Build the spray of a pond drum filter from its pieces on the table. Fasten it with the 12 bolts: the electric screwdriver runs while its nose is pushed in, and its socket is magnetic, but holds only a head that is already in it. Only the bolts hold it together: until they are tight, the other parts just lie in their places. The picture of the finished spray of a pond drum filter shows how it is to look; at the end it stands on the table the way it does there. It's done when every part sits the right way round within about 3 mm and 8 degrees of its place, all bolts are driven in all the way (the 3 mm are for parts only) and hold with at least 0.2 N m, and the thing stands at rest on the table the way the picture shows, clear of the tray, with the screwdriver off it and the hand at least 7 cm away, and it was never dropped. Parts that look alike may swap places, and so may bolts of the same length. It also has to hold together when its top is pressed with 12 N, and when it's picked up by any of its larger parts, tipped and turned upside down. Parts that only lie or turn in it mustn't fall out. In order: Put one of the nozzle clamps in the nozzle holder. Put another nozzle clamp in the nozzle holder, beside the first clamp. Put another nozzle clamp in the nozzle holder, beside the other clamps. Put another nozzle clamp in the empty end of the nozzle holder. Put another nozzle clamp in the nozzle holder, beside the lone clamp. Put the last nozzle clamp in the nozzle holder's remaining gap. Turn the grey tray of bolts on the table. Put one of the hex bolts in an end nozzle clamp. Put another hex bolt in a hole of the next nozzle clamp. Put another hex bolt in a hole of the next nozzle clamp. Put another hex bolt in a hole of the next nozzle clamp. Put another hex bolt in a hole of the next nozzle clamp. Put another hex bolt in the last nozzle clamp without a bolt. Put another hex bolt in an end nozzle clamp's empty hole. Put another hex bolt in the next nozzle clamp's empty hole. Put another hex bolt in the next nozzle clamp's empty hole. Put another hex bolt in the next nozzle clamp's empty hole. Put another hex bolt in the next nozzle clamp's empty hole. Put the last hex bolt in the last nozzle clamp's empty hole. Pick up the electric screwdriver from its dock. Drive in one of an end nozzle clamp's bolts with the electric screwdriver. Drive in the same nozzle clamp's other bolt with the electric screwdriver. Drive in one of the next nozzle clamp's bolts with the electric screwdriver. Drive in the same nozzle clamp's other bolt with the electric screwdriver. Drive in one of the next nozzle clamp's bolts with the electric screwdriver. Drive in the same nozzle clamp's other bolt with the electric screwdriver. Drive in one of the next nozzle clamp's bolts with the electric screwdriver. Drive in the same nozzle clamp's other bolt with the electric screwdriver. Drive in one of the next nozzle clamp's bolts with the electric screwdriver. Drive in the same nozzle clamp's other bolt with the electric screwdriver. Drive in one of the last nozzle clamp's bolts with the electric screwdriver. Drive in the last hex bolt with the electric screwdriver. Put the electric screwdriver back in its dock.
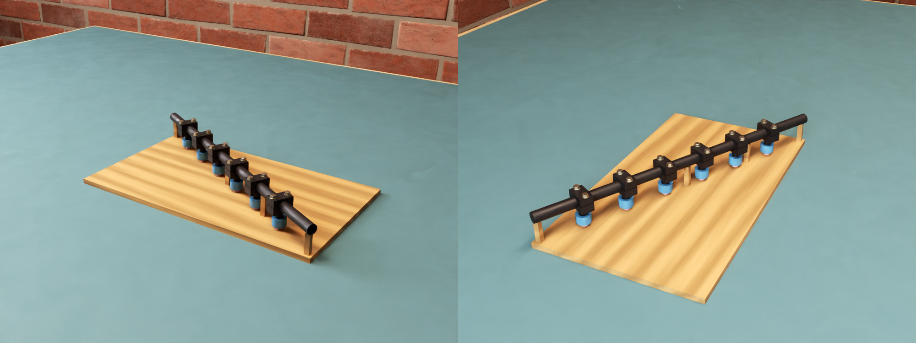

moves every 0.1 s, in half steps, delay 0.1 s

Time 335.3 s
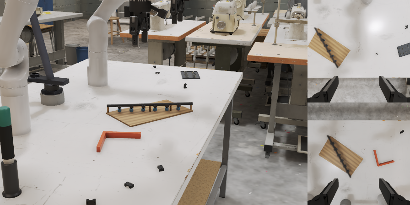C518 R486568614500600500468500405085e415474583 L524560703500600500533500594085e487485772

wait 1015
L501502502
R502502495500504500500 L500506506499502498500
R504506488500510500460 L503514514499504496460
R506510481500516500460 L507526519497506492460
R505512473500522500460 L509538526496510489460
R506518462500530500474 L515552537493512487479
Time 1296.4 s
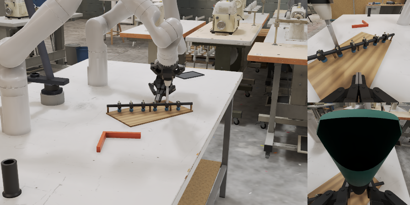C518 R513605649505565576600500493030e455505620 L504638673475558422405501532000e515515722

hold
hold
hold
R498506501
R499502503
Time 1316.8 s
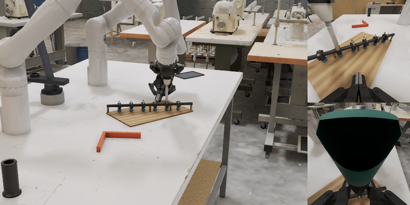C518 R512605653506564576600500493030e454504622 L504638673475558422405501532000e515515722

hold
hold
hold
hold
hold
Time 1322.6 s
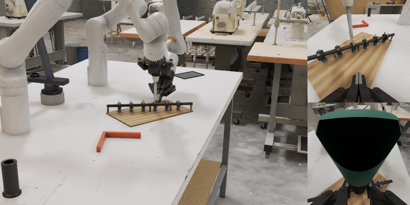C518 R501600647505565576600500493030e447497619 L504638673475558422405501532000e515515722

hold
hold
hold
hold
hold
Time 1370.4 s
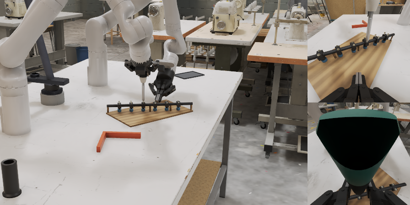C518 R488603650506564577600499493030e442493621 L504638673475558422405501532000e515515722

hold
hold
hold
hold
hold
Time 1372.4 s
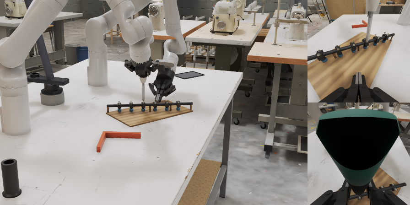C518 R488603650506564577600499493030e442493621 L504638673475558422405501532000e515515722

hold
hold
hold
hold
hold
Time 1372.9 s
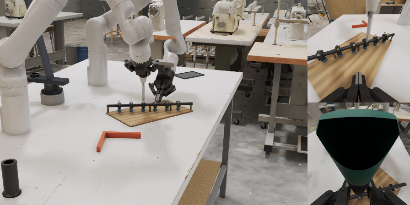C518 R488603650506564577600499493030e442493621 L504638673475558422405501532000e515515722

hold
hold
hold
hold
hold
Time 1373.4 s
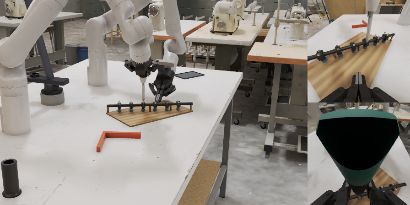C518 R488603650506564577600499493030e442493621 L504638673475558422405501532000e515515722

hold
hold
hold
hold
hold
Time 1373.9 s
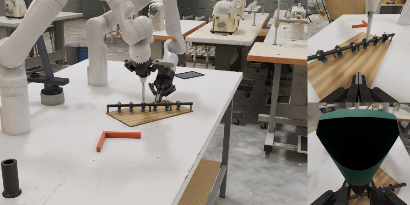C518 R488603650506564577600499493030e442493621 L504638673475558422405501532000e515515722

hold
R499504496
hold
R498504494
hold
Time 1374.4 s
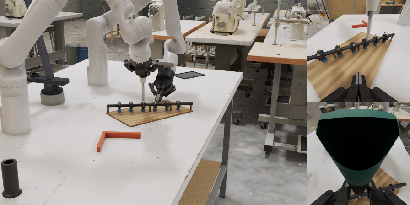C518 R488603650506564577600499493030e442493621 L504638673475558422405501532000e515515722

hold
R501504496
hold
hold
hold
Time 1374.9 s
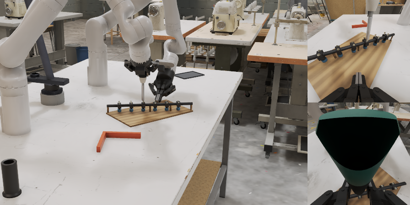C518 R488603650506564576600499493030e442493621 L504638673475558422405501532000e515515722

hold
hold
hold
hold
hold
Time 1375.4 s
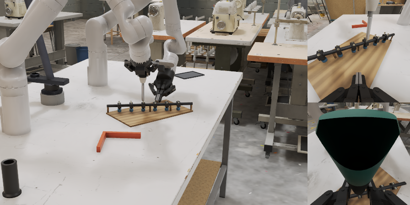C518 R488603650505564576600500493030e442493621 L504638673475558422405501532000e515515722

hold
hold
hold
hold
hold
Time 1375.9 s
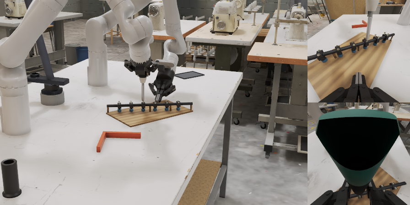C518 R488603650505564576600500493030e442493621 L504638673475558422405501532000e515515722

hold
hold
hold
hold
hold
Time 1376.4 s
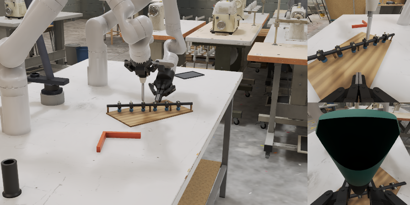C518 R488603650505564576600500493030e442493621 L504638673475558422405501532000e515515722

hold
hold
hold
hold
hold
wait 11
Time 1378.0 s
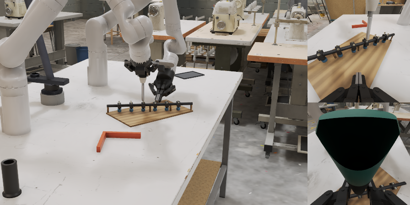C518 R488603650505564576600500493030e442493621 L504638673475558422405501532000e515515722

R500502500
R500500500
R500498500
R499496498
R500492500
R500488500
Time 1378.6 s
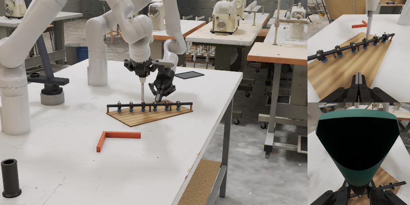C518 R488602649506565576600500493030e442492621 L504638673475558422405501532000e515515722

R501488502
R500492500
hold
hold
hold
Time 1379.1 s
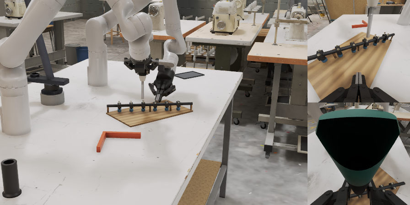C518 R488601650506565576600499493030e440491621 L504638673475558422405501532000e515515722

hold
hold
hold
hold
hold
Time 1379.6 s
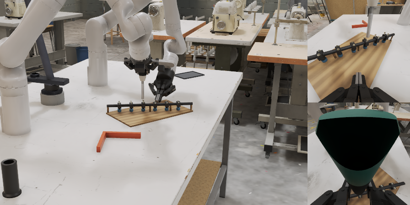C518 R488601650506565576600499493030e440491621 L504638673475558422405501532000e515515722

hold
hold
hold
hold
hold
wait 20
